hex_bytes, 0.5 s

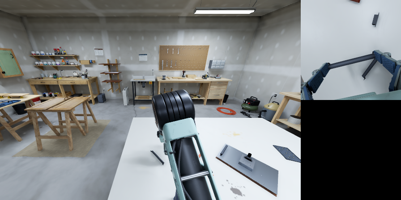R 130 604 588, 22 92 31, -13 35 -93, 134. Base. Camera 719, 0 37 93, 100 0 0

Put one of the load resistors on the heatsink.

D17729925808565B3E166800800800
